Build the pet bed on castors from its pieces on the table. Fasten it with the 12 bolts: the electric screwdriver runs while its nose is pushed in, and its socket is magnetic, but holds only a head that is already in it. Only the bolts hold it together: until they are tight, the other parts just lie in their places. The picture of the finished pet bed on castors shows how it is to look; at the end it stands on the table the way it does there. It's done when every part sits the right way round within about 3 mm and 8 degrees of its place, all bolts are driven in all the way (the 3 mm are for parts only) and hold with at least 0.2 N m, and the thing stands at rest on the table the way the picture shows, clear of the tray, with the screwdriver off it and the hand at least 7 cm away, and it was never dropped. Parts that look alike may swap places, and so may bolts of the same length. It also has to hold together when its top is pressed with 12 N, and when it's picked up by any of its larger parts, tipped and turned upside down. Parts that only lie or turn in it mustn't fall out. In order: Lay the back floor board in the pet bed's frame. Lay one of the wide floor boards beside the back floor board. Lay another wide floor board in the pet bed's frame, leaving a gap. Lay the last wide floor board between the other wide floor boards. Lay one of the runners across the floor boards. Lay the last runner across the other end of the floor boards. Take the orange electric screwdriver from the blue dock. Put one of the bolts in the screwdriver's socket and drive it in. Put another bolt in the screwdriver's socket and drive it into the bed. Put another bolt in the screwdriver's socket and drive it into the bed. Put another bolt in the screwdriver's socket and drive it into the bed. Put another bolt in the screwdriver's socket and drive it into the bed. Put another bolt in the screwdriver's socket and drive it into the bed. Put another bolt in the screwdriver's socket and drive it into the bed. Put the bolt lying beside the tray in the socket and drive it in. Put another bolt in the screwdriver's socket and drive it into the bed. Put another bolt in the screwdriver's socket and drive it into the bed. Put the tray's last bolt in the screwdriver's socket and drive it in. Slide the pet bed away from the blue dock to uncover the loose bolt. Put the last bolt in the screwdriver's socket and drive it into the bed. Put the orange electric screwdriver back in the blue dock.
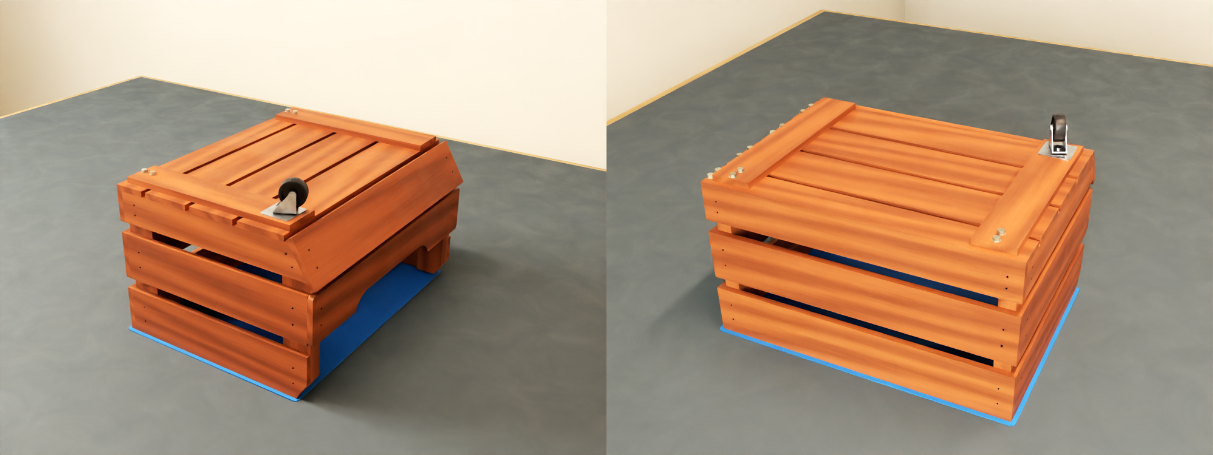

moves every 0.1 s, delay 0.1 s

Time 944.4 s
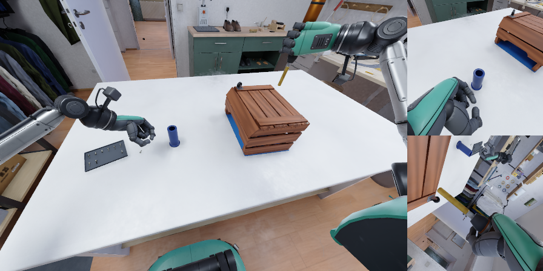C547 R569529380476512596404514475000t535564603i520538567m505536568r491533563l478531560e611560270 L456596321548582469491469405000t517464606i519441608m506457574r490460566l478461560e386561240 E486537

L479509500502487522500
L476508500505485520500
L474506501508484519500e494492495
L473505501510484519500
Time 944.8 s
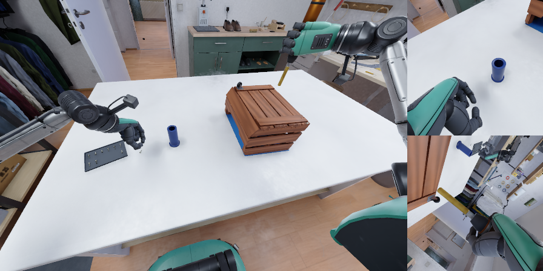C547 R569529380476512596404514475000t535564603i520538567m505536568r491533563l478531560e611560270 L446600322526594480520475405000t517464606i519441608m506457574r490460566l478461560e385558240 E486537

L473505502510484518500
L476506502509485516500
L481505502507489512500
L488503501504493508500
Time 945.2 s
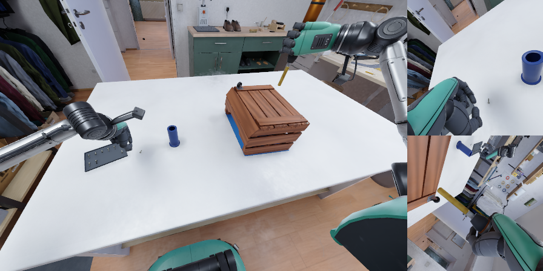C547 R569529380476512596404514475000t535564603i520538567m505536568r491533563l478531560e611560270 L434603323505600497544495410000t517464606i519441608m506457574r490460566l478461560e384557239 E486537

L494501500502497505500
L498500499501499502500
hold
hold
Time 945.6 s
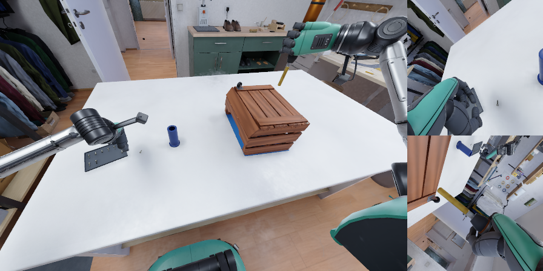C547 R569529380476512596404514475000t535564603i520538567m505536568r491533563l478531560e611560270 L432603324500600501548501412000t517464606i519441608m506457574r490460566l478461560e384558239 E486537

hold
hold
Rl500510487
hold
Rm500510491
hold
hold
hold
Rm500510492
hold
Rr498511491
hold
hold
hold
hold
hold
Rm499510492r499511491
hold
hold
Rl499510488
hold
hold
Rm500510492
hold
hold
hold
hold
Rl499510487
hold
hold
hold
Rl500510487
hold
hold
hold
hold
hold
hold
hold
hold
hold
hold
hold
hold
Rm500510492
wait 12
Rl499510486
hold
L500501500
L500503500
L500502500499502500500
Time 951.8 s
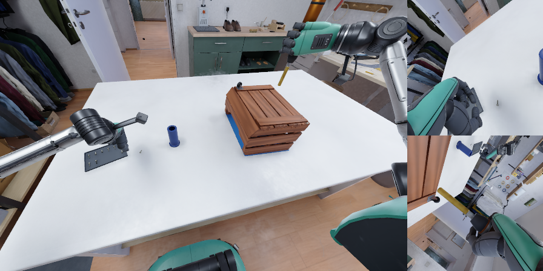C547 R569529380476512596404514475000t535564603i520538567m506536567r491533563l478531560e611560270 L432604324500600500548500412000t517464606i519441608m506457574r490460566l478461560e385558239 E486537

Rl499510487 L500498501499507499500
L501487502499515498500
L502474504499523497500
L503464505498530497500
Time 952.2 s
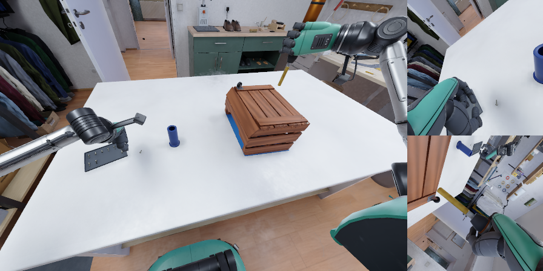C547 R569529380476512596404514475000t535564603i520538567m506536567r491533563l478531560e611560270 L432601324501600499534498406000t517464606i519441608m506457574r490460566l478461560e383555237 E486537

L502461506498533496500
L503465507498534496500
Ri501508490 L503475507498534496500e499488504
Rl500510487 L504486507498534496500
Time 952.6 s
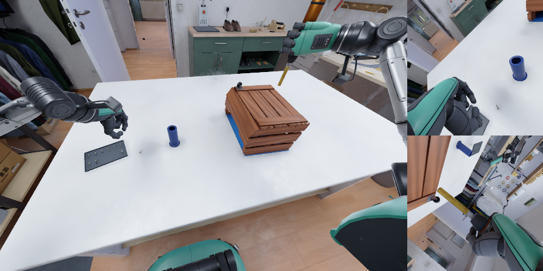C547 R569529380476512596404514475000t535564603i520538567m506536567r491533563l478531560e611560270 L434587327504600494488494401000t517464606i519441608m506457574r490460566l478461560e381549236 E486537

L504496507498534495500
L504502507497534495500
L503504507497534496500
L503506507498534496500
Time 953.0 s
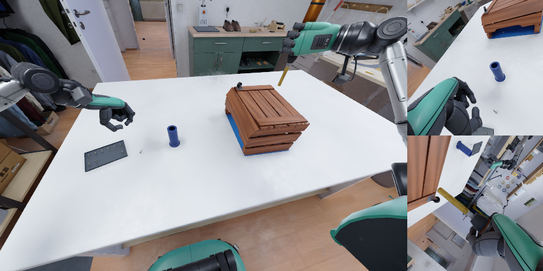C547 R569529380476512596404514475000t535564603i520538567m506536567r491533563l478531560e611560270 L435585330506599487442493419000t517464606i519441608m506457574r490460566l478461560e385551243 E486537

L504511507498534496500
L504521506498534497500
L504533506498535497500
L503543507498534496500
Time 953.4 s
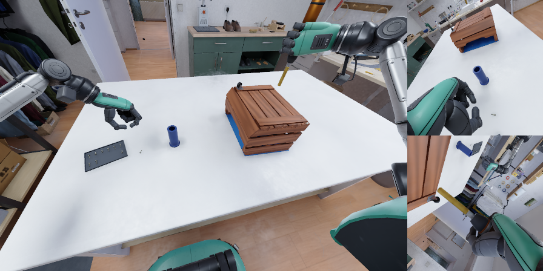C547 R569529380476512596404514475000t535564603i520538567m506536567r491533563l478531560e611560270 L437592333504598482410495456000t517464606i519441608m506457574r490460566l478461560e395554255 E486537

L504548508498534496500
L504545506499530497500
L503537504499523498500
L501526502500514500500
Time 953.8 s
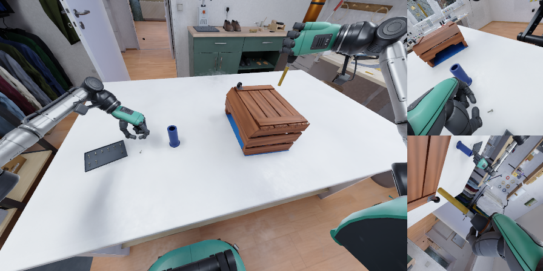C547 R569529380476512596404514475000t535564603i520538567m506536567r491533563l478531560e611560270 L439611335500598478400500500000t517464606i519441608m506457574r490460566l478461560e414557269 E486537

L500515501500507501500
L499507499
hold
L499500500
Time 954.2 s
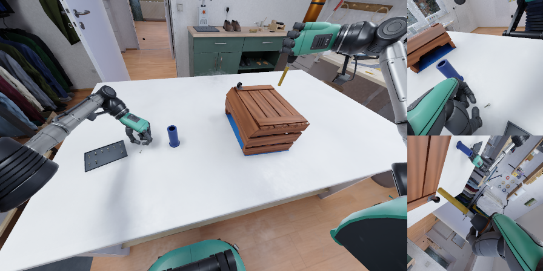C547 R569529380476512596404514475000t535564603i520538567m506536567r491533563l478531560e611560270 L439617335498597477400500510000t517464606i519441608m506457574r490460566l478461560e419556271 E486537

hold
hold
hold
Ri500508489
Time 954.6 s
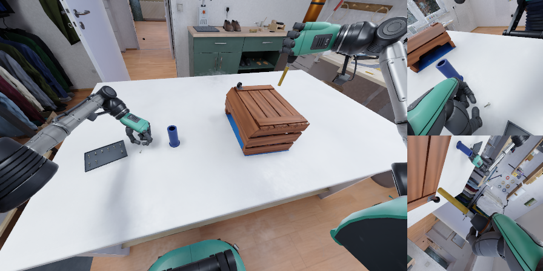C547 R569529380476512596404514475000t535564602i520538567m505536567r491533563l478531560e611560270 L439617336498597478400500509000t517464606i519441608m506457574r490460566l478461560e419556272 E486537

hold
hold
Ri501508489
hold
hold
hold
Rl499510487
hold
hold
hold
Rm499510492
hold
hold
hold
hold
Rr499511491
Rm500510492
Rl500510487
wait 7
L499501498500499499500
L499503495500497499500
L498506492500495500500
L498508490500494500500
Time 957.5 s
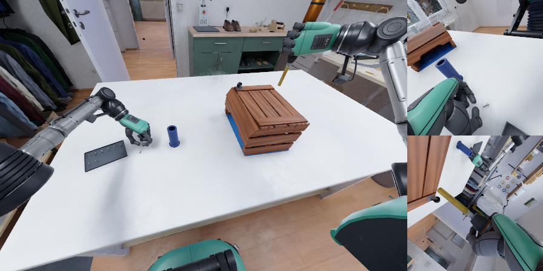C547 R569529380476512596404514475000t535564602i520538567m505536567r491533563l478531560e611560270 L438618334499597477400500505000t517464606i519441608m506457574r490460566l478461560e415559269 E486537

L498508491501494500500e481507486
L499507493501496500500
L499506496500498500500
L500505498
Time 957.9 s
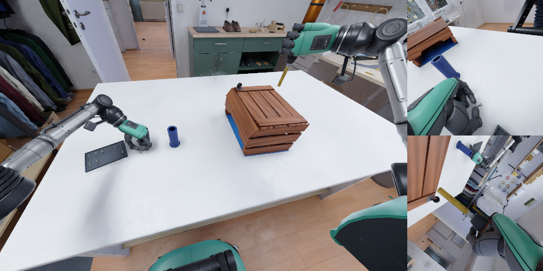C547 R569530380476512596404514475000t535564602i520538567m505536567r491533563l478531560e611560270 L438622332500598478400500499000t517464606i519441608m506457574r490460566l478461560e410562265 E486537

L500504499
Rm500510492 L500503499
Rl499510487 L499502499
hold
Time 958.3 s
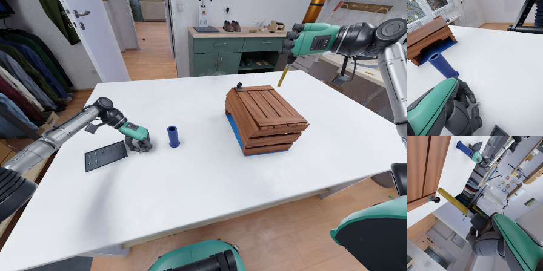C547 R569530380476512596404514475000t535564602i520538567m506536567r491533563l478531560e611560270 L438623331500598478400500499000t517464606i519441608m506457574r490460566l478461560e410562265 E486537

hold
hold
Lt501501501
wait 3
Li499500500
L500500500
Lt499497500i500504500
Li501505500
Rl500510487 Lt500496500
Lt500498500i500505500
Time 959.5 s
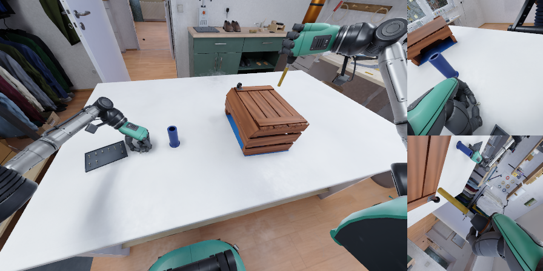C547 R569530380476512596404514475000t535564602i520538567m506536567r491533563l478531560e611560270 L438623331500597478400500499000t517462606i519445608m506457574r490460566l478461560e410562265 E486537

Lt500497500i500504500
hold
Lt500500499i500501499
Lt501498498i501503498m500500498r500499498l501500498
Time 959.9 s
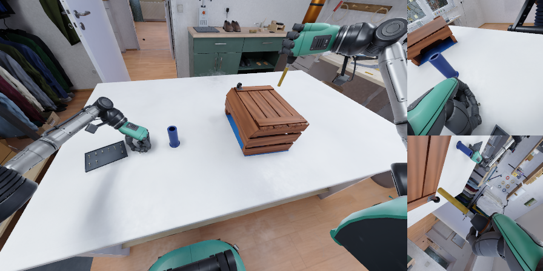C547 R569530380476512596404514475000t535564602i520538567m506536567r491533563l478531560e611560270 L438623331500598478400500499000t517460607i519447608m506457574r490460566l478461560e410562265 E486537

Lm500500497r500500497
Lt501497498i501504498m500500497l501500497
Lm500500497r500500497l501500497
Rr498511492 Lm500500497r500500497
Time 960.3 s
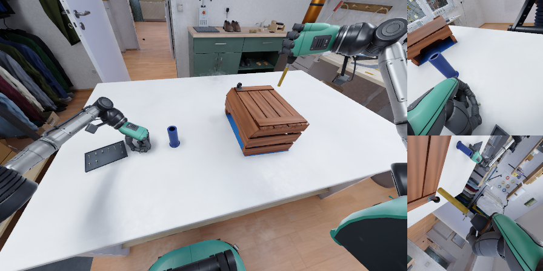C547 R569530380476512596404514475000t535564602i520538567m506536567r491533563l478531560e611560270 L438623331500597478400500499000t518461606i520448608m506457571r490460563l479461557e410562265 E486537

Lt500497499m500500497r500500497l500500498
Lm500500497r500500497l500500498
Lm500500497l500500498
Lr500499498l500499498e508518497
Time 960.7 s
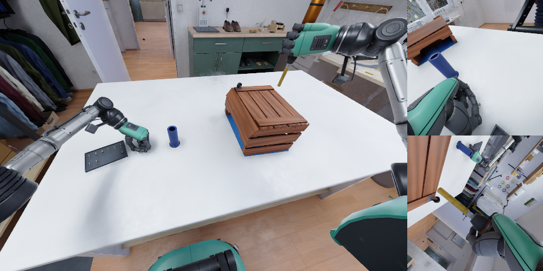C547 R569530380476512596404514475000t535564602i520538567m506536567r490533563l478531560e611560270 L438623331500597478400500499000t518461606i520448608m506457567r491460560l479461554e410562265 E486537

Rr499511491 Lm500499498
Lr499499499
Lr499499499l500499499
hold
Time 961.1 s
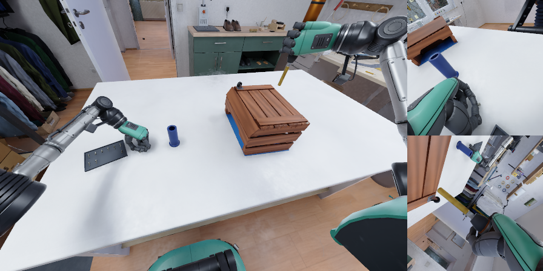C547 R569529380476512596404514475000t535564602i520538567m506536567r491533563l478531560e611560270 L438623331500597478400500499000t518461606i520448608m506456565r490459558l479460553e412566264 E486537

Lr500498499
hold
Rl499510488
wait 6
Rl499510487
hold
hold
hold
Rl500510487
hold
hold
hold
Rl500509487
hold
hold
R494500499 L499499499
R486501498 L499498499
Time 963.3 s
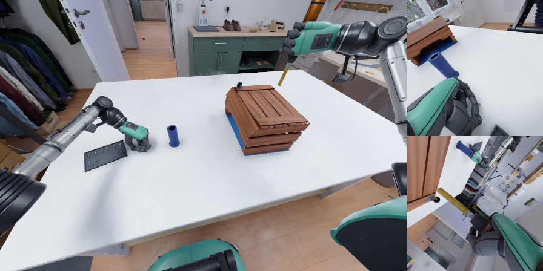C547 R568529380476512596404514475000t535564602i520538567m506536568r491533563l478531560e611560270 L438623331500597478400500499000t518461606i520448608m506456565r490457557l479459552e412566264 E486537

R473503496 L500494500
R461505494i500508488 L500489500500499499500
R453507492499500500500 L499484501499497497500
R449507491e497501504 L498483502497494494500
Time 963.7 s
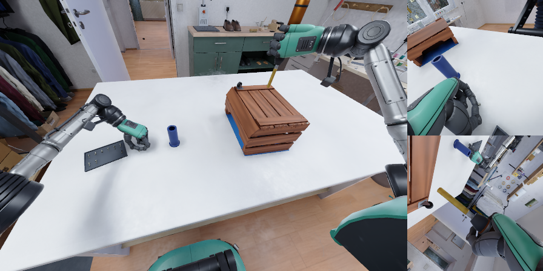C547 R553532378477512596404514475000t535564602i520538567m506536567r491533563l478531560e610562271 L438619331502597477400502498000t518461606i520448608m506456565r490457557l479459552e411565263 E486537

R448507492l500508487 L497484504494490490500
R448507492 L497487505492486487500
R448507493 L497489506491484484500
R448507493 L496490506490483483500
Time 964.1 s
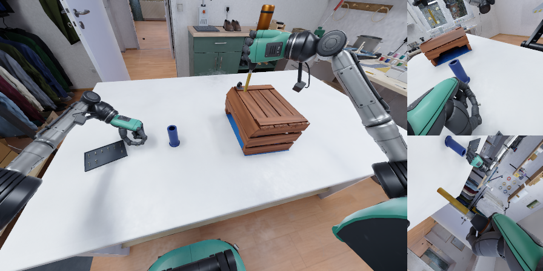C547 R532535375477512596404514475000t535564602i520538567m506536567r491533563l478531560e606563275 L437613333524592470404518478000t518461606i520448608m506456565r490457557l479459552e412564265 E486537

R448507493i501508489 L496490506490483483500
R449506493r499511491 L496490506490483484500
R449506492 L496491505490483484500
R448507492 L496491504490483484500
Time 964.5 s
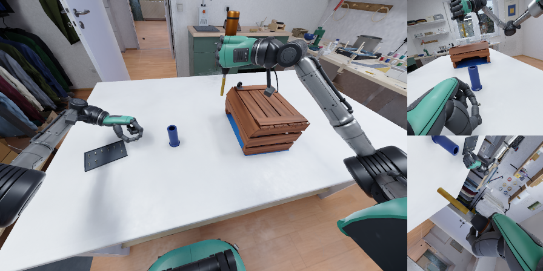C547 R511539373477512596404514475000t535564602i520538567m506536567r491533563l478531560e597567282 L437608336553578467419534452000t518461606i520448608m506456565r490457557l479459552e414563266 E486537

R448507492 L496491504491483484500
R448506493 L497492505491483483500
R449507493 L497492504490483483500
R449508493e459512511 L498491504490483483500
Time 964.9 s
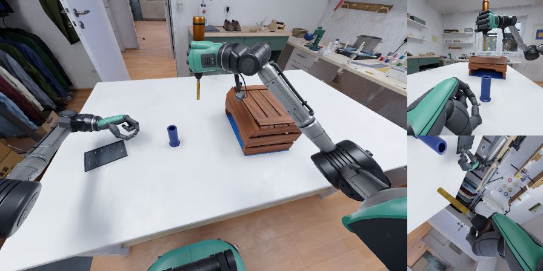C547 R489542370477512596404514475000t535564602i520538567m506536567r491533563l478531560e582571289 L437604338577558473443543430000t518461606i520448608m506456565r490457557l479459552e411570260 E486537

R448508492 L498491503490482483500
R448507492 L498491503491482483500
R448507492 L498492503491483483500
R447507492 L498491504490483483500e496522470
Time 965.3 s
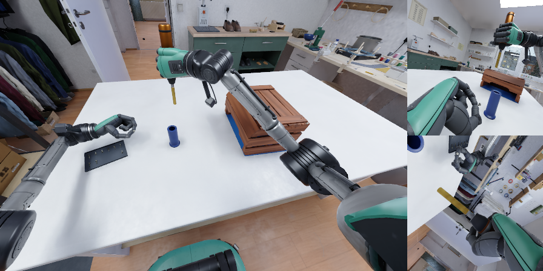C547 R467546368477512596404515475000t535564602i520538567m506536567r491533563l478531560e565575293 L436600341593534488473542413000t518461606i520448608m506456565r490457557l479459552e408581249 E486537

R447507492 L499491503490483483500t501496498
R447507491e461496504 L499491502490483483500
R448507492e468485508 L499492503491482483500
R450508493e469484507 L499494504491482483500
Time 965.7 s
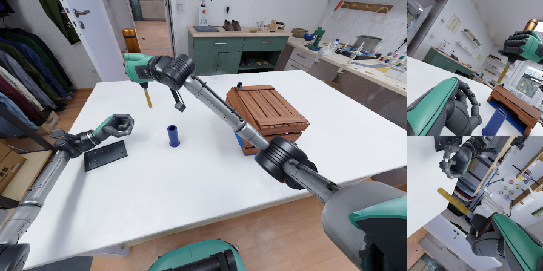C547 R445549364477512596404515475000t535564602i520538567m506536567r491533563l478531560e549573295 L436595343599511509505531405000t518461606i520448608m506456565r490457557l479459552e408590236 E486537

R458507494 L500497505490483483500
R468508495 L501500506490483483500
R481505497 L501500506491483484500
R492503499 L502500506491484485500
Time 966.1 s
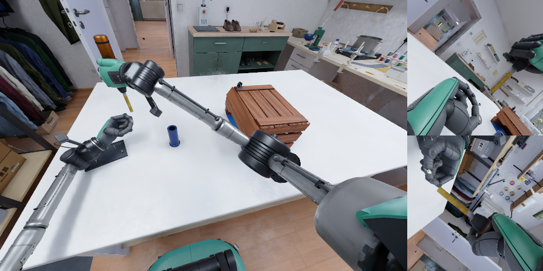C547 R432552363477512597404515475000t535564602i520538567m506536567r491533563l478531560e538570294 L435594346594490533534513407000t518461606i520448608m506456565r490457557l479459552e413596226 E486537

R499501500 L501496505493487487500
L502492504495491491500
L501489502497495495500
L500489500
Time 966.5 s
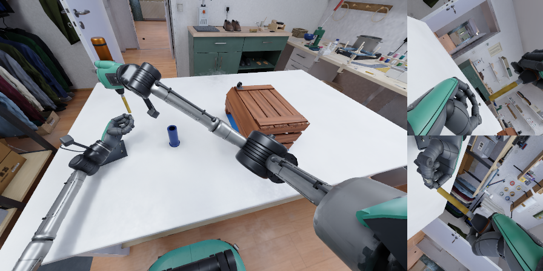C547 R431553363477512596404515475000t535564602i520538567m506536567r491533563l478531560e538570294 L435591349586481547548499412000t518461606i520448608m506456565r490457557l479459552e414598221 E486537

L500491499
Rm499510493l501509488 L500494499
L500497500
L501498500
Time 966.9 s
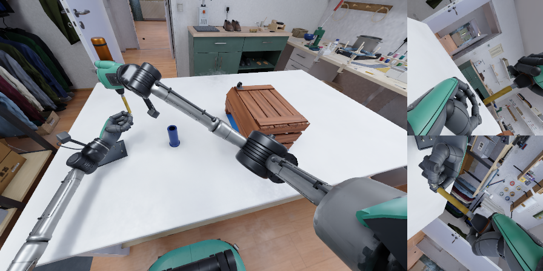C547 R431553363477512596404515475000t535564602i520538567m505536567r491533563l478532560e538570294 L435588348586481547548499412000t518461606i520448608m506456565r490457557l479459552e413598221 E486537

L501499500
Li500503499
Rl500508488
hold
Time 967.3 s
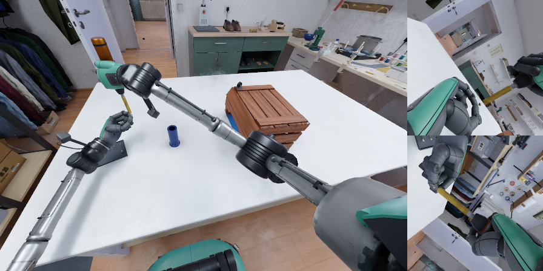C547 R431553363477512596404515475000t535564602i520538567m505536567r491533563l479532560e538570294 L435588349586481547548499412000t518461606i519448608m506456564r490457557l479459552e413598221 E486537

hold
Rm500510492
Rr498511491
hold
hold
Ri501508490
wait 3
Lt500496498
hold
Rl500508489
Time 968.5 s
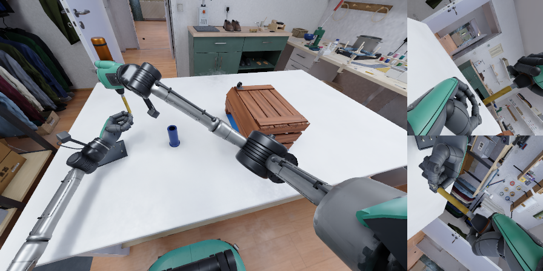C547 R431553363477512596404515475000t535564602i520538567m505536567r490533563l478531560e538570294 L435588349586481547548499412000t518461606i519448608m506456564r490457557l479459552e413598221 E486537

hold
hold
hold
Rr499511491
hold
hold
hold
hold
hold
hold
Rm500510492
hold
hold
hold
hold
hold
hold
hold
hold
hold
hold
hold
hold
hold
hold
Rl500508488
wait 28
L500499499t501496497i501503498
Rr499511492 L500498499500499498500t501495497i501504498m500500499r500500499l500499499
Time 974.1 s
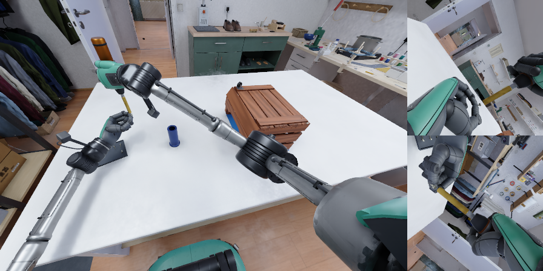C547 R431553363477512596404515475000t535564602i520538567m506536567r491533563l478531560e538570294 L435588349586481547548499412000t518461606i519448608m506456564r490457557l479459552e413598221 E486537

L500497498499499497500t500494497i501505497
L501497498499500496500
L501497499500501496500m500499499
Ri500508489 L501498500501500497500
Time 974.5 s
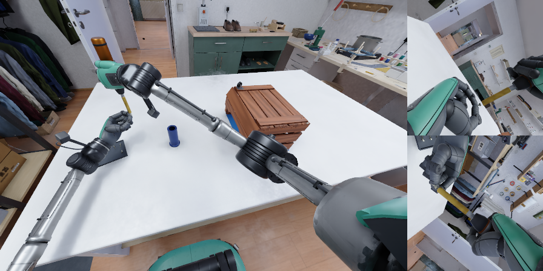C547 R431553363477512596404515475000t535564602i520538567m506536567r491533563l478532560e538570294 L435587348585478548548496412000t518460606i519448608m506456564r490457556l478458551e414598220 E486537

Rr498511491 L500497500501500498500
L500498499
hold
hold
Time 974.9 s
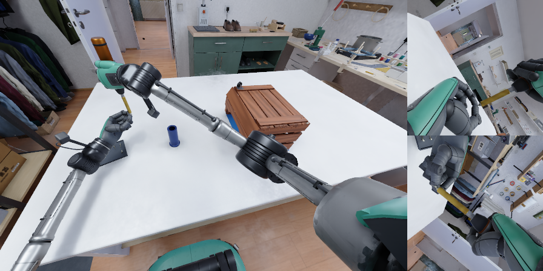C547 R431553363477512596404515475000t535564602i520538567m506536567r491533563l478532560e538570294 L435587348584475547548496412000t518460606i519448608m506455563r490457556l478458551e415599220 E486537

hold
hold
hold
hold
hold
hold
hold
hold
Ri501508490
Rr499511491
hold
hold
Lt501494496
hold
hold
hold
hold
hold
hold
hold
hold
hold
hold
hold
Ri501508489
hold
hold
hold
hold
Rm499510492
hold
hold
hold
hold
hold
Rl501508488
hold
hold
hold
hold
Rm500510492
hold
hold
Rl500508488
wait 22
Rm500510492
hold
hold
hold
hold
hold
hold
hold
hold
hold
hold
hold
hold
hold
hold
hold
hold
L501498499
hold
hold
Rl499508488 L500499500
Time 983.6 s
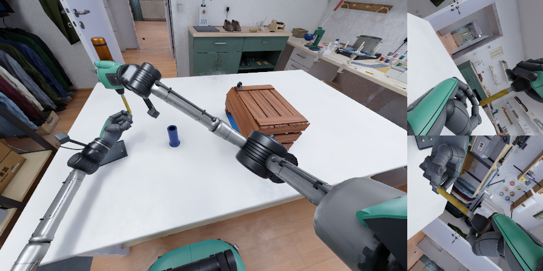C547 R431553363477512596404515475000t535564602i520538567m506536567r491533563l478532560e538570294 L435586348584475547548496412000t518460606i519448608m506455563r490457556l478458551e414599220 E486537

hold
hold
Ri500508490l500508488
hold
hold
hold
hold
hold
Rr498510491
hold
Rl501508488
Ri501508489
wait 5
Rr499511491
hold
hold
L500498499
Li501504498
hold
hold
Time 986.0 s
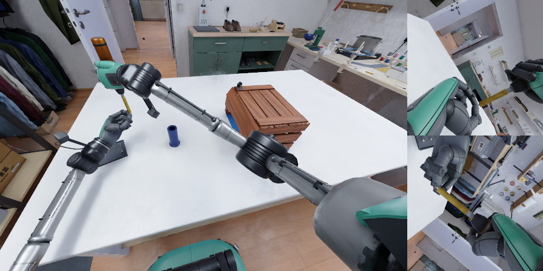C547 R431553363477512596404515475000t535564602i520538567m506536567r491533563l478532560e538570294 L435586348584475547548496412000t518460606i520448608m506455563r490457556l478458551e414598220 E486537

hold
Rl500508488
hold
hold
Lt501493496
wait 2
Li500505497
hold
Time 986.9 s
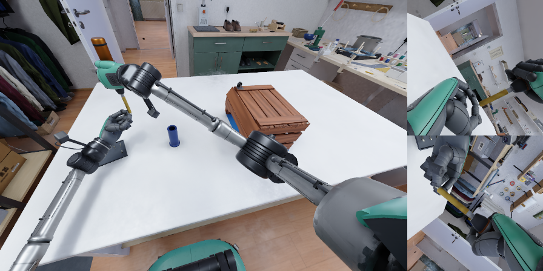C547 R431553363477512596404515475000t535564602i520538567m506536567r491533563l478532560e538570294 L435586348585475547548496412000t518460606i520448608m506455563r490457556l478458551e414598220 E486537

hold
L501499499
hold
hold
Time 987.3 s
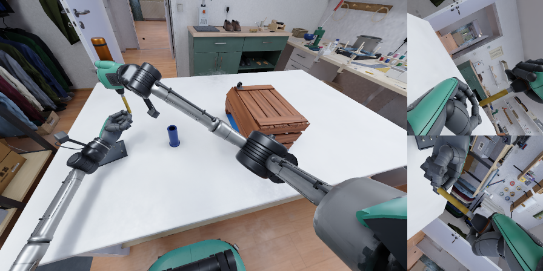C547 R431553363477512596404515475000t535564602i520538567m506536567r491533563l478532560e538570294 L435586348584475547548496412000t518460606i519448608m506455563r490457556l478458551e414598220 E486537

L500499500
hold
hold
hold
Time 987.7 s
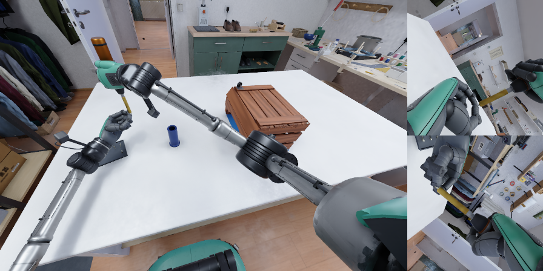C547 R431553363477512596404515475000t535564602i520538567m506536567r491533563l478532560e538570294 L435586348585475547548496412000t518460606i519448608m506455563r490457556l478458551e414598220 E486537

Rr499511492
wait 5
Rm499510493
hold
hold
hold
Rm500510492
hold
Rr499511491
hold
hold
hold
Ri501508490
hold
hold
hold
Rr498510491l500508487
hold
Lt501494496
hold
